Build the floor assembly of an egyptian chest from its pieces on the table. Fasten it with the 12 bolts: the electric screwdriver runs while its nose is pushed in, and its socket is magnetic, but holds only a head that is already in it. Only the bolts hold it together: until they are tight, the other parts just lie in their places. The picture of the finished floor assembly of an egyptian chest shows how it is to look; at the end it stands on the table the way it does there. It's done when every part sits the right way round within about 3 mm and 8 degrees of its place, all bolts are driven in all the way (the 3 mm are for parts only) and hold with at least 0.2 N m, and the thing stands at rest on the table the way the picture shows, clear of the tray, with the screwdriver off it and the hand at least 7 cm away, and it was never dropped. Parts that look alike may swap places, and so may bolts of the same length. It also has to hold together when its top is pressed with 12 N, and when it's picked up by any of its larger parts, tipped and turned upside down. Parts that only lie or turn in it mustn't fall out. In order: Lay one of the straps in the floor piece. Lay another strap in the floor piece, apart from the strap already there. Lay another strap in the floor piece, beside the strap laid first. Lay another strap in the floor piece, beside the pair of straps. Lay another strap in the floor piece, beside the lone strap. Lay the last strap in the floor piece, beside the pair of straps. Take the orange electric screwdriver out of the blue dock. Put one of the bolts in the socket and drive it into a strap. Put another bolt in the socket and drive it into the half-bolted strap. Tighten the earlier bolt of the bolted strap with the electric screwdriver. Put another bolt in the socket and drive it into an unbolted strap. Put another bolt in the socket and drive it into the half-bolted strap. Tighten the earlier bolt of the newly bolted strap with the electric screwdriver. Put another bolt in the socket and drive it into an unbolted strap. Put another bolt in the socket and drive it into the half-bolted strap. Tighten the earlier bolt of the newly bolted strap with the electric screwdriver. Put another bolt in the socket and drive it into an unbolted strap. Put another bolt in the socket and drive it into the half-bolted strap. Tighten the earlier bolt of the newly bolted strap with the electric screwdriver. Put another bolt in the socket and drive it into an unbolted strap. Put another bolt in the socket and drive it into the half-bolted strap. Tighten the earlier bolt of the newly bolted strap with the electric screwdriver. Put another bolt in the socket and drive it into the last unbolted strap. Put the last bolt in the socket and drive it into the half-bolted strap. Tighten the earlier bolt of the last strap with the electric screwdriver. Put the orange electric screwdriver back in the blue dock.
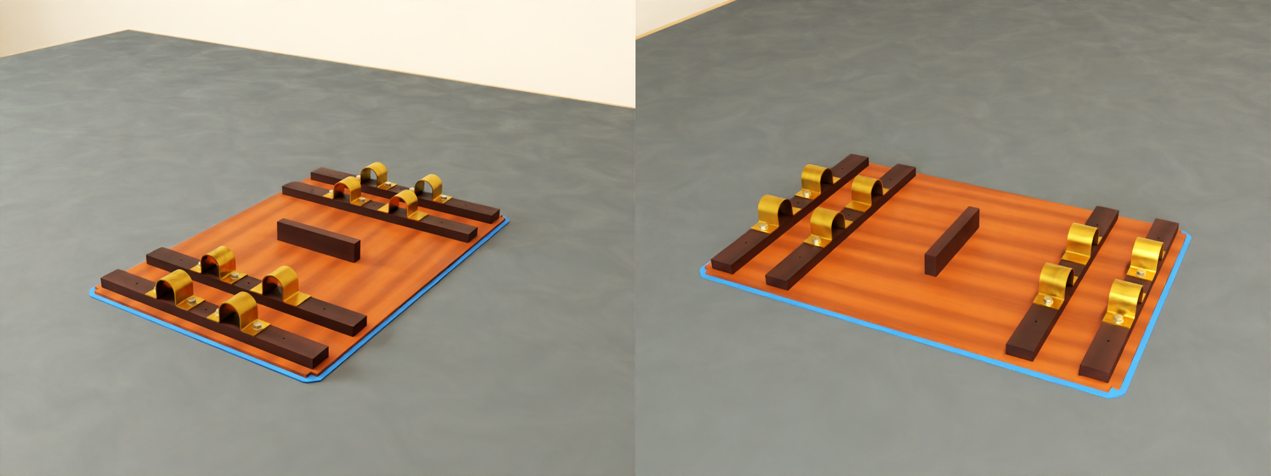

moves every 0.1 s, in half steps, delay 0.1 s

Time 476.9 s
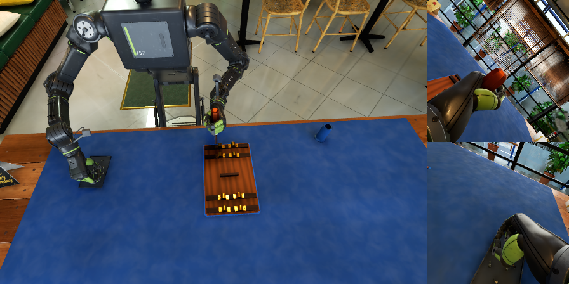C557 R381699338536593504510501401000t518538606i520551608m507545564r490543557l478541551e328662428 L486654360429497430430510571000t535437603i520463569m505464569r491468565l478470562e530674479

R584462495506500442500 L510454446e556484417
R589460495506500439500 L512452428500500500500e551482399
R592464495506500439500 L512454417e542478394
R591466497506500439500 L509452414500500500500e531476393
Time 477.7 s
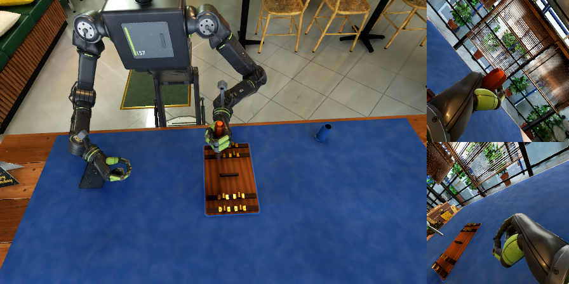C557 R424681336596526511511501401000t518538606i520551608m507545564r490543557l478541551e355679427 L489633326428495431431509572000t535437603i520463569m505464569r491468565l478470562e544666434

R569474500504502455500 L484442422499500501500e487466408
R551482501504502466500 L472442427
R532488502502500479500e533508499 L461442438500502500500
R514494503500500489500 L445440456499502501500e464476427
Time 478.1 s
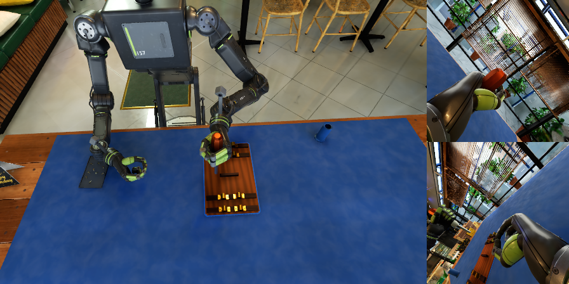C557 R437676335599496510510500401000t518538606i520551608m507545564r490543557l478541551e368683427 L485622309427493432431509572000t535437603i520463569m505464569r491468565l478470562e539659415

R501496501e494498494 L430444473499502501500
L418450492
L411458510500502500500e443500455
L410464527499502501500e443506466
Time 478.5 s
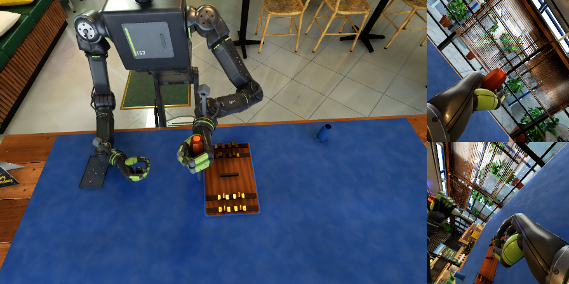C557 R439675335599493510510500401000t518538606i520551608m507545564r490543557l478541551e367683427 L472612304426491433432509573000t535437603i520463569m505464569r491468565l478470562e532657405

R500498503 L411470540e443510475
L414476549499500501500e442512480
L415480553
L418484559
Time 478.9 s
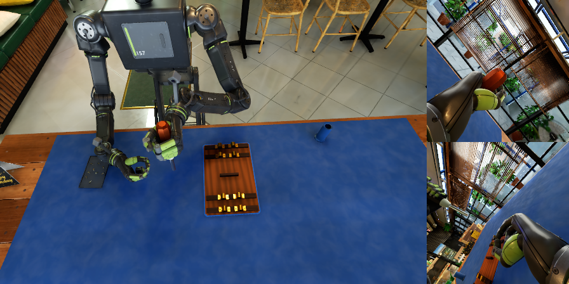C557 R439675335599493510510500401000t518538606i520551608m507545564r490543557l478541551e368683427 L451605313426489434433509573000t535437603i520463569m505464569r491468564l478470562e515661399

L422488560500502500500i501490489e444516493
L429490556
L442492547
L461492534499500499500e469506499
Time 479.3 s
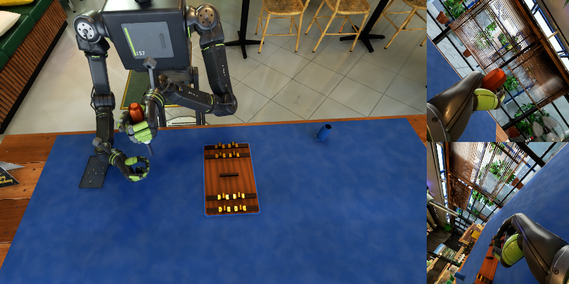C557 R438675335599493510510500401000t518538606i520551608m507545564r490543557l478541551e368683427 L437604324426488434433509574000t535437603i520463569m505464569r491468564l478470562e506663398

L477494522
L487496512500502500500
Ll499490484
hold
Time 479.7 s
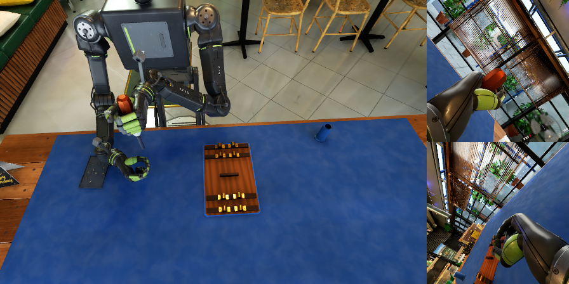C557 R438675335599493510510500401000t518538606i520551608m507545564r490543557l478541551e368683427 L430603329426488434433509574000t535437603i520463569m505464569r491468564l478470562e500664398

hold
hold
Lm500490488
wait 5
Lm500490489
hold
hold
hold
hold
Lr499488488
hold
hold
hold
Ll500489483
hold
hold
Lm499490489
hold
hold
hold
hold
Lm500490489l500489484
hold
L500502506500504500500
L498508507500508500500
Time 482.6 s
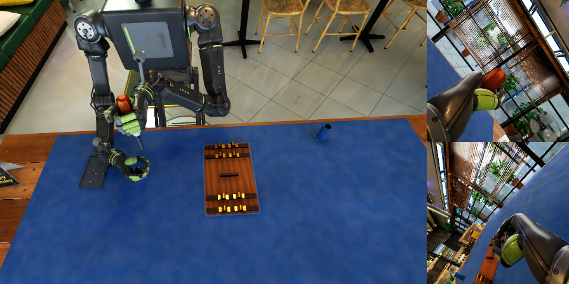C557 R438675335599493510510500401000t518538606i520551608m507545564r490543557l478541551e368683427 L430603329425487435434509575000t535437603i520463569m505464569r491468565l479470562e500664398

L497518508499518499500e537504509
L497530511497526497500l499490484
L495540513499532499500r498489488
L494542514499536499500e567498521
